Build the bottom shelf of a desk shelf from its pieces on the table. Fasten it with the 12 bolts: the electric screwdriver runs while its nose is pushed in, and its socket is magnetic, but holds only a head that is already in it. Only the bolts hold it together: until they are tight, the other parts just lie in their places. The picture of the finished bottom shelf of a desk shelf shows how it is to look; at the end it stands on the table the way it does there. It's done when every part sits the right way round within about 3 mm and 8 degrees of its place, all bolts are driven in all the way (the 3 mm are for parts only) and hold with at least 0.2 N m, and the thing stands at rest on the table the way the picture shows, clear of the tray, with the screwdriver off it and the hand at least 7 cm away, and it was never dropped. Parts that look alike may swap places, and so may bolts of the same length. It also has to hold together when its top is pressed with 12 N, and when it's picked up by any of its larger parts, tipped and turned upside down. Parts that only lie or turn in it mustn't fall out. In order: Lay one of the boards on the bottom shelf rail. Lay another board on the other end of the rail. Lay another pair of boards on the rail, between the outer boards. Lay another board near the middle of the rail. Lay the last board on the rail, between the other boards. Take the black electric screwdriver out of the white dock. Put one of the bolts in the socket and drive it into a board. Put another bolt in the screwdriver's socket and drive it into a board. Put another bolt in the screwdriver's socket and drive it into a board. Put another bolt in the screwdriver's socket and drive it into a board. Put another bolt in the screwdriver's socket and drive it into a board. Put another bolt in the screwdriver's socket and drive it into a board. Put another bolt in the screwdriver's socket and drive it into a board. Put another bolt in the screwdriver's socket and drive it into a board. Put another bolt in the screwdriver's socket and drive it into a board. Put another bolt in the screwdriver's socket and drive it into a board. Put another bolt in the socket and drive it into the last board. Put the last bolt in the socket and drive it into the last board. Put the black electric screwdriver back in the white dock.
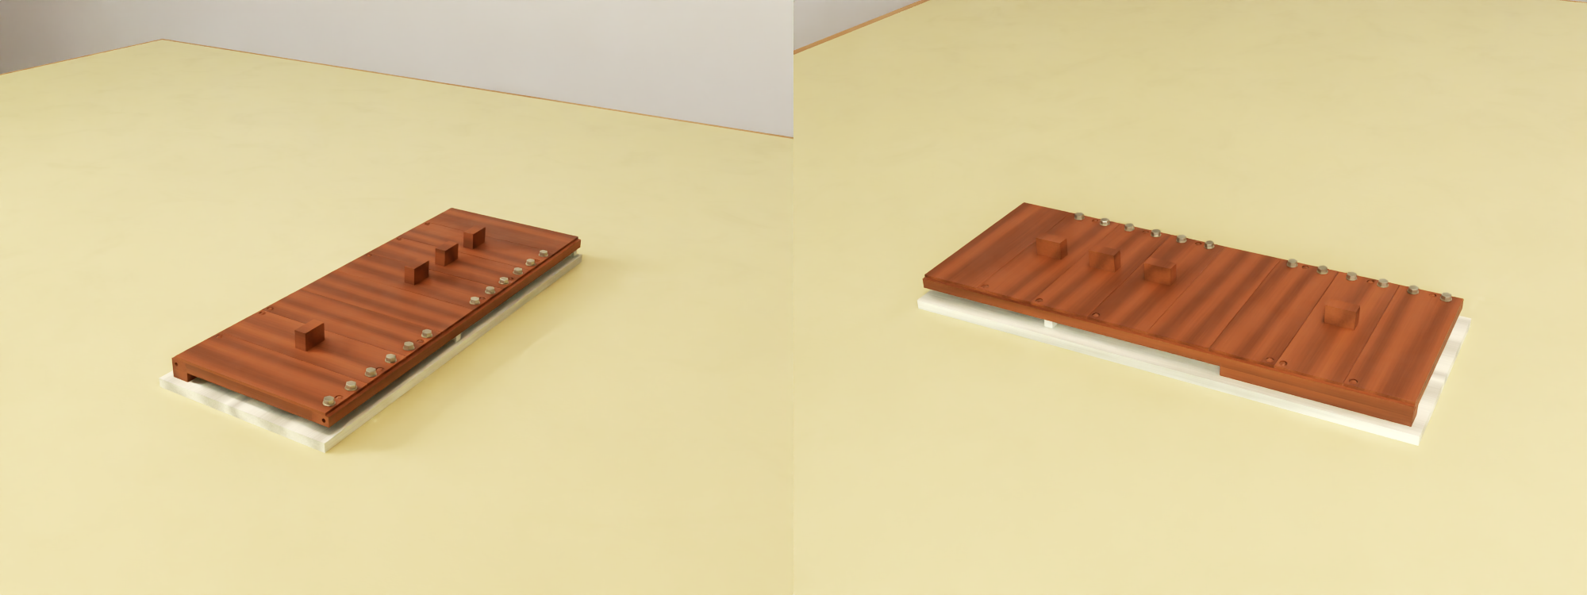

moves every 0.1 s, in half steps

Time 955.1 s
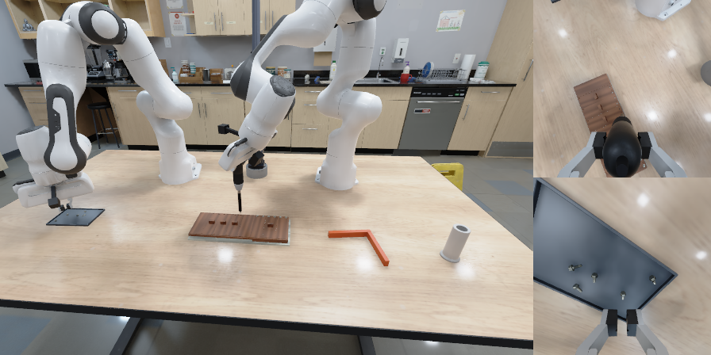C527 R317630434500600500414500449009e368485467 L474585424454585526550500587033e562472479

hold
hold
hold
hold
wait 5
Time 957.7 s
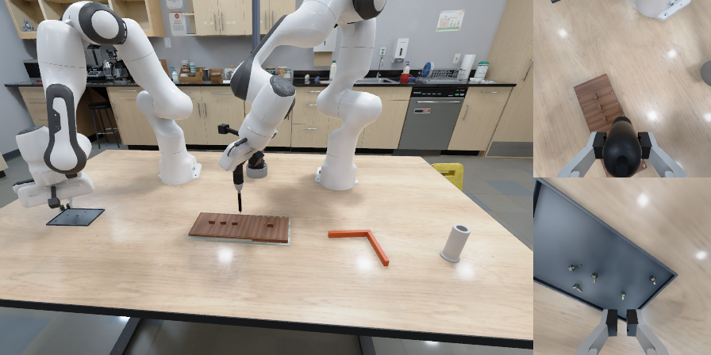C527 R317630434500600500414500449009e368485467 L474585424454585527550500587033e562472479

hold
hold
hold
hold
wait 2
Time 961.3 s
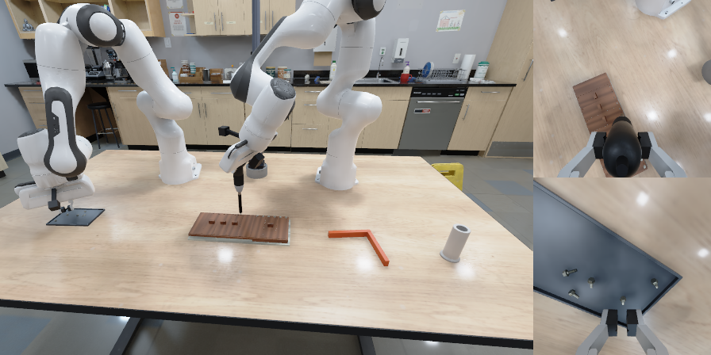C527 R317633434500600500412500452009e367487465 L474586424454585527550500587033e561473479

R498512500 L500504500
R500510500 L502506500
R502506502
R500502500 L502502500
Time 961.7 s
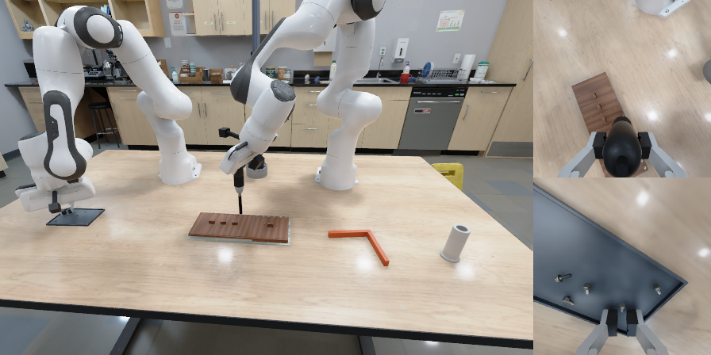C527 R317635434500600500412500452009e365488464 L474588424454585527550500587033e561473478

R500502502 L500500500
R500502500
hold
hold
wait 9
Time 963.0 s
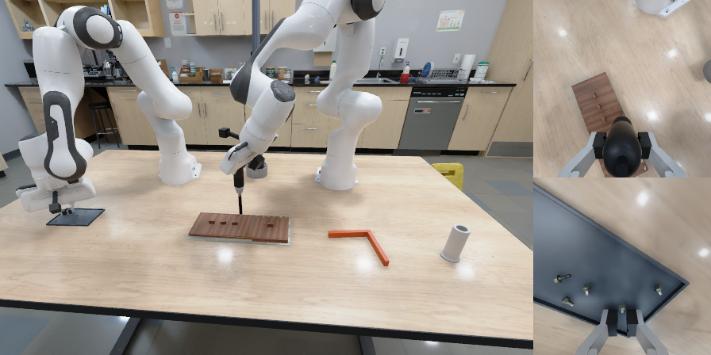C527 R317635434500600500412500452009e365489464 L474588424454585527550500587033e560473478

hold
R500500500500500500497
hold
hold
R500500500500500500508
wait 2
R500500500500500500497
hold
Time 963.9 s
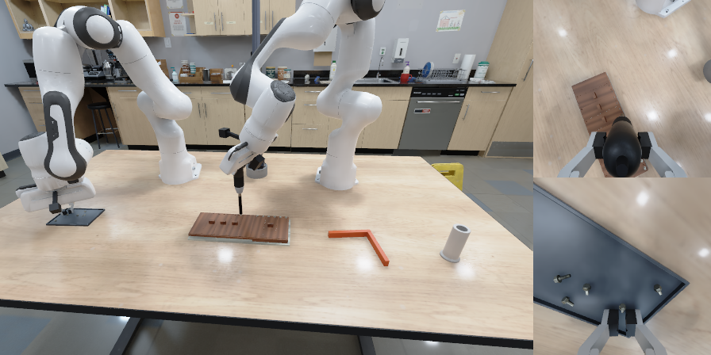C527 R317635434500600500412500452007e365489464 L474588424454585527550500587033e560473478

hold
hold
hold
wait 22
R500498500
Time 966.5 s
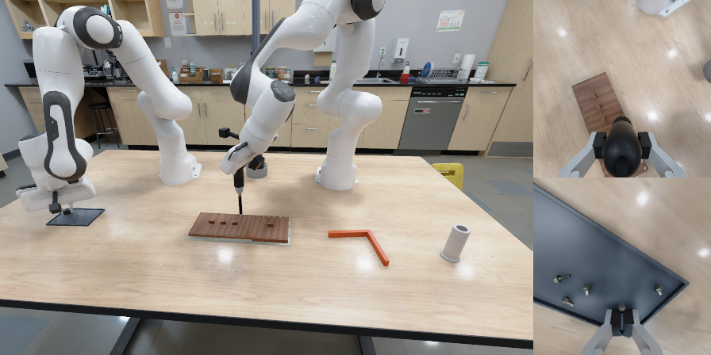C527 R317635434500600500412500452002e365489464 L474588424454585527550500587033e560473478

R500490502
R506482499
R517472492502496498500
R537470485506488495500
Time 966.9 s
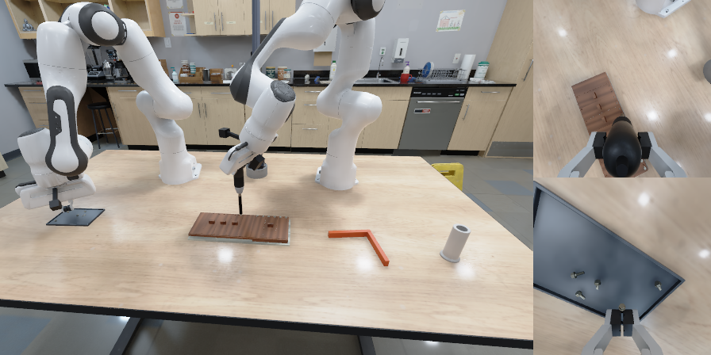C527 R319631434501600501413502450002e368486466 L474588424454585527550500587033e560473478

R558476475511482493500
R579488467513476491500
R593492464515472489500
R597492461515472485500
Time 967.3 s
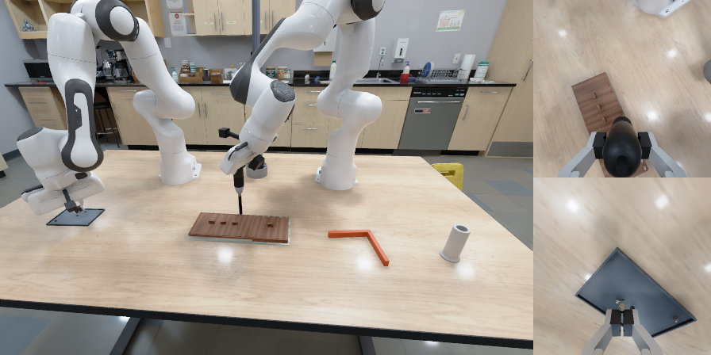C527 R336628427507599512424513436002e377483467 L474588424454585527550500587033e560473478

R599492461513472483500
R601492461510472481500
R603492461508472481500
R603492461506472479500
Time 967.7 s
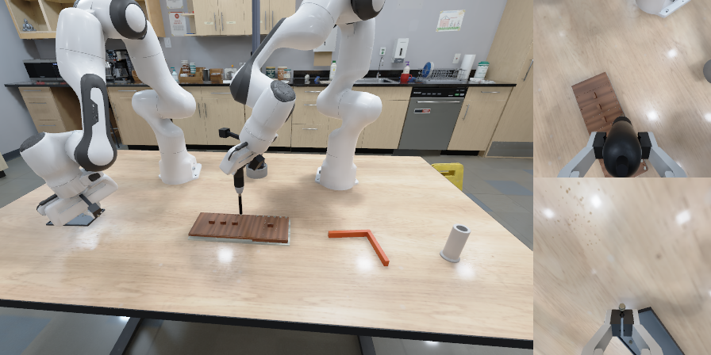C527 R358626419516596522441527424002e383482466 L474588424454585527550500587033e560473478

R603492465504472478500 L500502498
R604492469504472476500
R604492475500474474500 L500502500
R603494481498474472500e506502495 L500502500
